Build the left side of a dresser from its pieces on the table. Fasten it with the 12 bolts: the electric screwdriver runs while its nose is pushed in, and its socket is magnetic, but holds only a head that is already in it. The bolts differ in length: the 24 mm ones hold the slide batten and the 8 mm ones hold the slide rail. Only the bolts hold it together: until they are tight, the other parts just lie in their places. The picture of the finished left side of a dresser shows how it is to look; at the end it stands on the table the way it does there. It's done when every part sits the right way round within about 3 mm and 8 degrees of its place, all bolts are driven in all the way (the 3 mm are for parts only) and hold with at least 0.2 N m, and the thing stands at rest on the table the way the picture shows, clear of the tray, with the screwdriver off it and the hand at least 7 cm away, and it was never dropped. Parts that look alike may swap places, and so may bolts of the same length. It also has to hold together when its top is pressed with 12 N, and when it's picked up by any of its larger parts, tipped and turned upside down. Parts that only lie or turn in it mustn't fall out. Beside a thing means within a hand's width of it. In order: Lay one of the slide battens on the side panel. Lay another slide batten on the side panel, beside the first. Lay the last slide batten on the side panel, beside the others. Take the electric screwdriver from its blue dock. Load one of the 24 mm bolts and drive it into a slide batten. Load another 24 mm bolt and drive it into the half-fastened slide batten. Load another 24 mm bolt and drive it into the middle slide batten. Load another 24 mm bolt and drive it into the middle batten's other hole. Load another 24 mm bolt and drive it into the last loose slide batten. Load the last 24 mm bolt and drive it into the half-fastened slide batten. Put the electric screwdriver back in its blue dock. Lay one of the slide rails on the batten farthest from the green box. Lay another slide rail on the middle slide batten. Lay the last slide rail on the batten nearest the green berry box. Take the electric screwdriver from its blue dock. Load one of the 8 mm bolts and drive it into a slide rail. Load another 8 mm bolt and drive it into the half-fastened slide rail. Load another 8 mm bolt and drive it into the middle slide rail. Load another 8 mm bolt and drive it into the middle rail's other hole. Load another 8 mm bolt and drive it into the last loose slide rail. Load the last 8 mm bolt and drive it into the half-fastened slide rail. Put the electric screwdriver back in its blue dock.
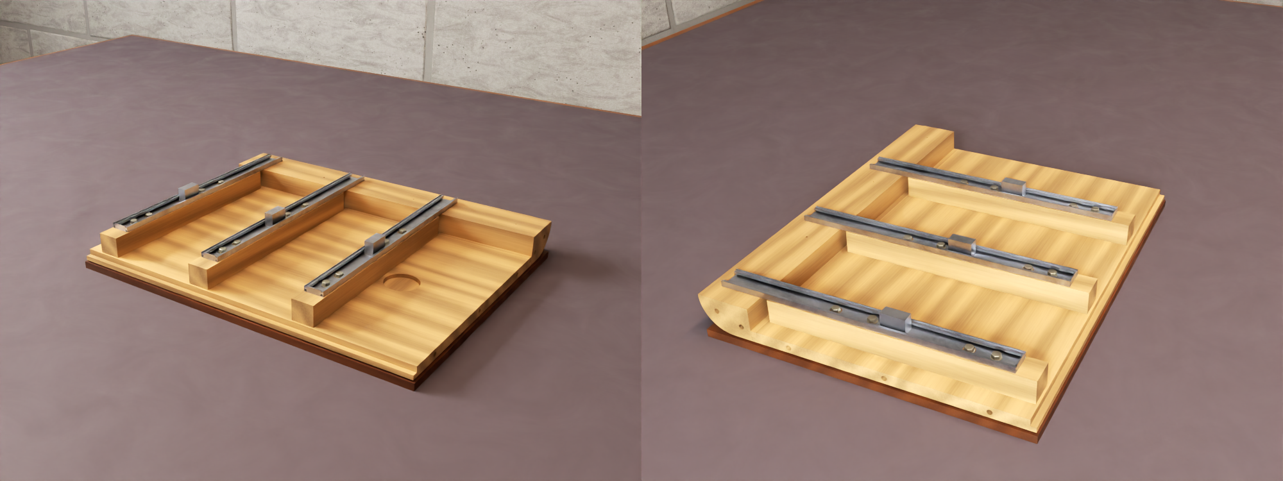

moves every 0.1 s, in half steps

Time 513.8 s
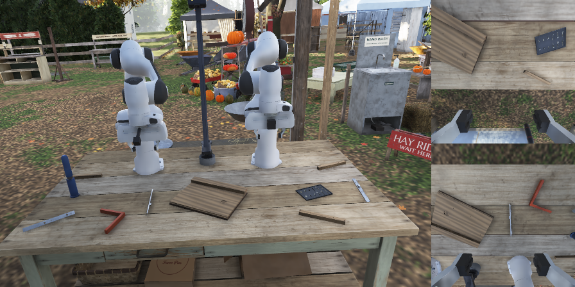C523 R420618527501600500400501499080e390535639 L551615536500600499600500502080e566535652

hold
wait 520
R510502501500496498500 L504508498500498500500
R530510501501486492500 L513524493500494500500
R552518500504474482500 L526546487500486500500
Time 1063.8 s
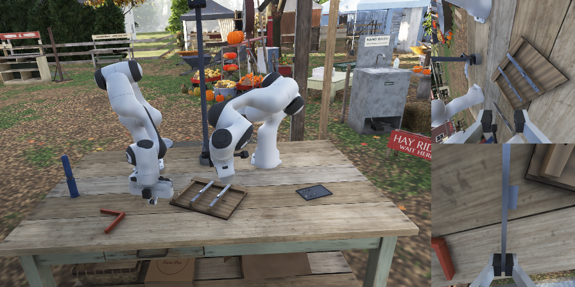C523 R420684527497600499597503475004e383550597 L500639524498570571517571431028e572577575

R558456488483556504500
R556462488478554502500
R556466488476552499500
R555464492475552493500
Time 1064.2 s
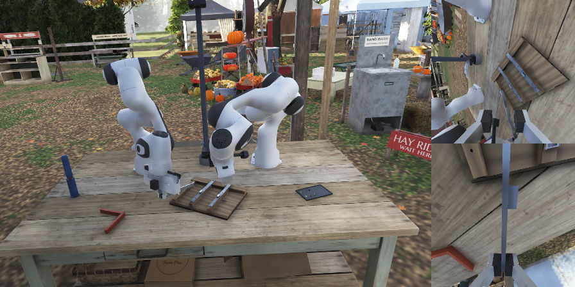C523 R433674524492598484575495434004e392546603 L500639524498570571517571431028e572577576

R555466494473552487500
R557466496472548481500
R556470500472546477500
R554472502475540475500
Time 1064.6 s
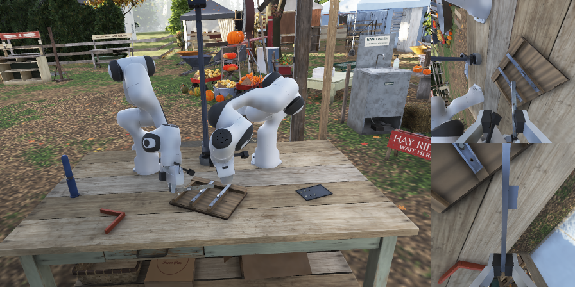C523 R445667524498594466544471415004e397544608 L500639524498570571517571431028e572577576

R550478504477534473500
R546478505479528473500
R543478507483522474500
R543480509485520474500
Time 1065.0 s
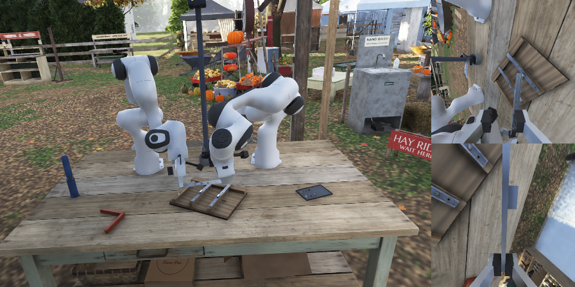C523 R455662525507587452520451415004e401544610 L500639524498570571517570431028e572577576

R543480511483518476500
R555476516478512477500
R566468520476506479500
R566466520479504486500
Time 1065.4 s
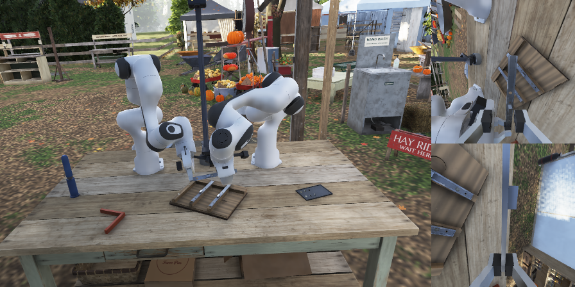C523 R467656529516576438503436423004e404543613 L500639524498570571517570431028e572577576

R557466512483502492500
R538470500490500497500
R519476490496500500500
R507484489
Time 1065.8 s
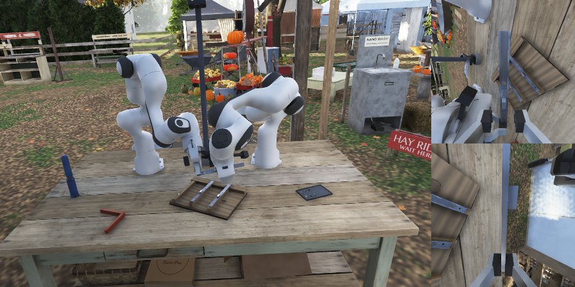C523 R474651529517572433502432427004e405542616 L500639524498570571517571431028e572577576

hold
hold
hold
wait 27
L501510508500502500500e508504499
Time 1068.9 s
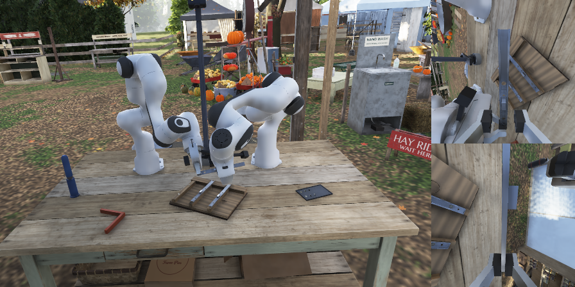C523 R474650528517572433502432427004e405542616 L500639524498570571517570431028e572577576

L502524520500502498500
L503530528
L501526528
L502520522500500500500
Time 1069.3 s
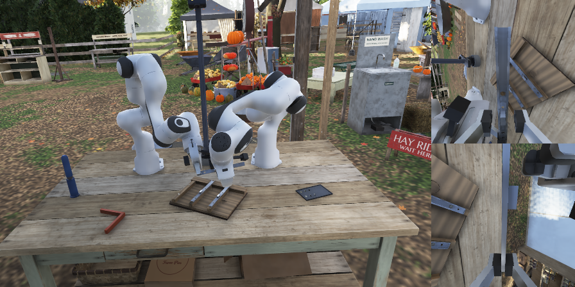C523 R474650528517572433502432427004e405542616 L500644530500570572517570431028e575576576

L500514518
L501508510
L500506504
L500502502
